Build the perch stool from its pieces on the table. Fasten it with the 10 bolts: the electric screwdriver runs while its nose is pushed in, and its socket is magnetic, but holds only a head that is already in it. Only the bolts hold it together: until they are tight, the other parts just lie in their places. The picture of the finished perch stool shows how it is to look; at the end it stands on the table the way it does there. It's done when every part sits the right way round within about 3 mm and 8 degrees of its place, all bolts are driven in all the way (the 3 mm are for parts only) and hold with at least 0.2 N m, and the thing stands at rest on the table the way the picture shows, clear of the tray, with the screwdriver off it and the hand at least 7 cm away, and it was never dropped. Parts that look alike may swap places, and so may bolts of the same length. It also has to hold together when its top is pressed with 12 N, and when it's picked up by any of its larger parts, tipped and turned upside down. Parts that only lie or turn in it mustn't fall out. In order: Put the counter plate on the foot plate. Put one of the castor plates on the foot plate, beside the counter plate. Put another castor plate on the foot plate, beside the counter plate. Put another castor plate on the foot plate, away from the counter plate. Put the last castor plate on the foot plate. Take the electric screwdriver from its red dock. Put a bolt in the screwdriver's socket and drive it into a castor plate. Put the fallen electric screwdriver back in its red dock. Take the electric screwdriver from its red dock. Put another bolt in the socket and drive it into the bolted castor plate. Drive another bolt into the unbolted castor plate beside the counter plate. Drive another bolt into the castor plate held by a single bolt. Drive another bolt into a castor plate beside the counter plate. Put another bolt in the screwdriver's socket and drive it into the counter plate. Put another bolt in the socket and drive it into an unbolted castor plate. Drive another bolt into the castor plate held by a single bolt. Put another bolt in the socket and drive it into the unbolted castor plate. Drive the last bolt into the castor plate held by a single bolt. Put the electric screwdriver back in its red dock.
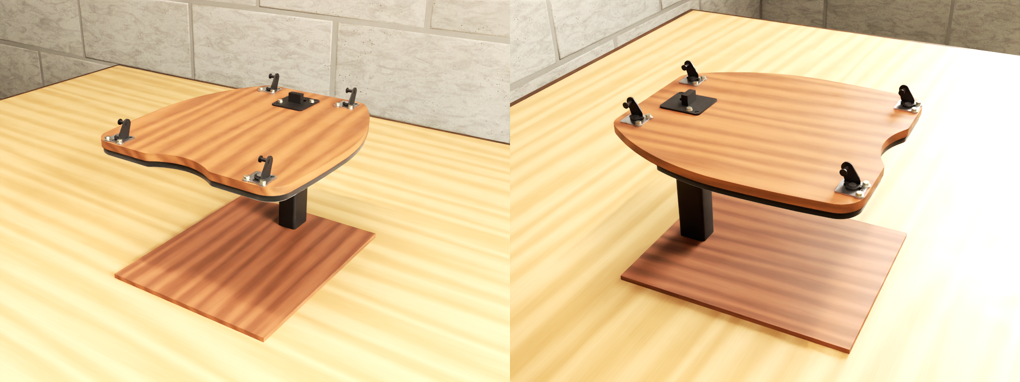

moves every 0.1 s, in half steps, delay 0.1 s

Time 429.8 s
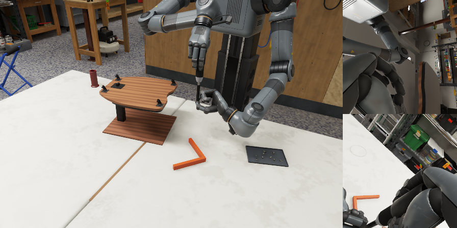C532 R523577462498600495465495406019t517526623i525563624m506560624r486543557e479568551 L523614462402510518491557419000t517461607i524450609m506456566r487458559e619595497

L500506502
L498508502t502498499m500500501r500500501
L498508500
L500508498i500501499m500500502r500500502
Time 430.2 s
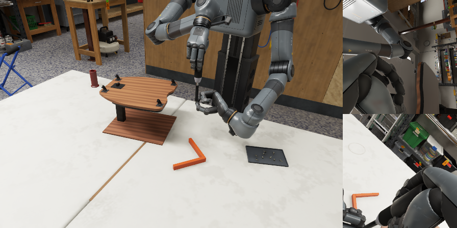C532 R522578462498600495464495407019t517526623i525563624m506560624r486543557e480570551 L523616463402510518491557419000t517461607i524450609m506456567r487458560e618595496

L502510500t501498499m500500502
L502510500m500500502r500501502
L500506502
L500504502m500500501
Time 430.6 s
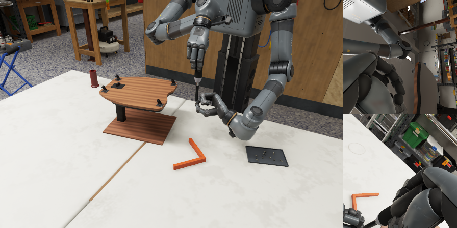C532 R523578462498600495464495407019t517526623i525563624m506560624r486543557e480570551 L523618462402510518491557419000t517461607i524449609m506456569r487459562e617594496

Lm500500501
hold
L500498500r500500501
hold
L502498500t501497498i500503498
L509494505t502496498m500500498r500499498
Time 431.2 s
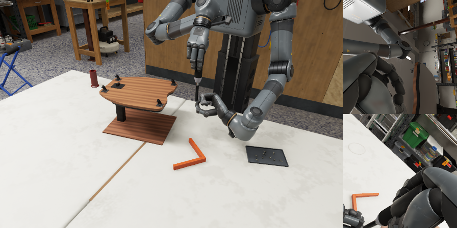C532 R523578462498600495464495407019t517526623i525563624m506560624r486543557e480570551 L523618462402510518491557419000t517461607i524449609m506456570r487459563e617594496

L513492508
Lm500500497r500500497
Lt501496498r500500498
hold
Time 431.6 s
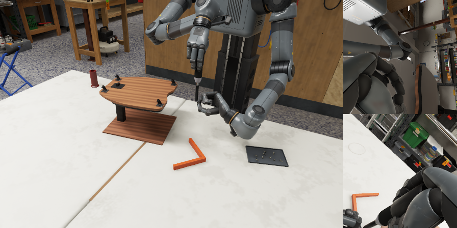C532 R523578462498600495464495407019t517526623i525563624m506560624r486543557e480570551 L525617463402510518491557418000t517461607i524449609m506456568r487459560e619595497

hold
hold
hold
hold
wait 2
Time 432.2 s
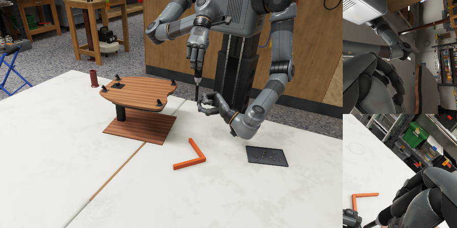C532 R523578462498600495464495407019t517526623i525563624m506560624r486543557e480570551 L525617463402510518491557419000t517461607i524449609m506456567r487459559e619595497

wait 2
L500498500
L497498496
L491498491
L489498491
L491498493
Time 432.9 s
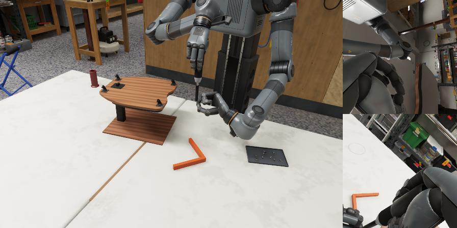C532 R523578462498600495464495407019t517526623i525563624m506560624r486543557e480570551 L524617462402510518491557419000t517461607i524449609m506456567r487459559e617594496

L495496495
L500496498
L504496500
L502496502
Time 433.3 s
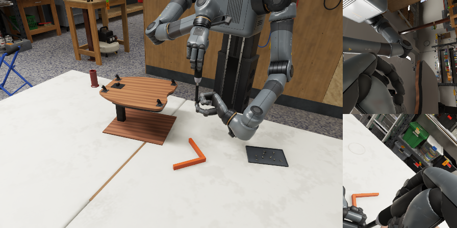C532 R523578462498600495464495407019t517526623i525563624m506560624r486543557e480570551 L523616461402510518491557419000t517461607i524449609m506456567r487459559e617594495

L500496502
hold
hold
hold
hold
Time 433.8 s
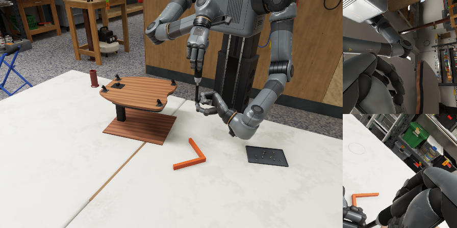C532 R523578462498600495464495407019t517526623i525563624m506560624r486543557e480570551 L523616461402510518491557419000t517461607i524449609m506456567r487459559e617594496

Lt502496498
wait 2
R498498500
hold
R500500500
hold
R500500500
